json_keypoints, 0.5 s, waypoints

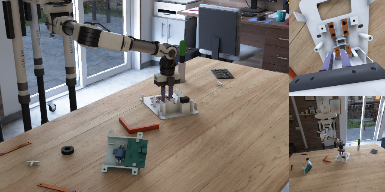R 743 172 53, 0 0 -100, 49 87 0, 24. Base. Camera 1749 -1290 779, -57 73 -37, 79 61 0
{"arm": {"points": [743.5, 171.5, 173.1, 732.4, 152.7, 53.0, 754.0, 191.3, 53.1]}, "base": [0.0, 0.0, 0.000]}

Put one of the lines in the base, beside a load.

{"arm": {"points": [736.9, 152.8, 213.2, 723.0, 130.9, 93.2, 750.2, 175.6, 93.3]}, "base": [0.1, 0.1, 0.000]}
